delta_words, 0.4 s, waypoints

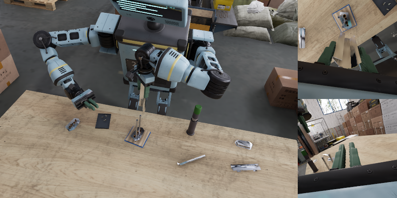R -205 785 781, 69 -18 -70, -69 13 -72, 10. L 26 695 813, 1 100 0, -48 0 88, 54. Base. Camera 1007, 5 67 74, 100 -8 0

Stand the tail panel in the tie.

R right 0 L right 3 down 117 away 3 tipaway 0 close 9
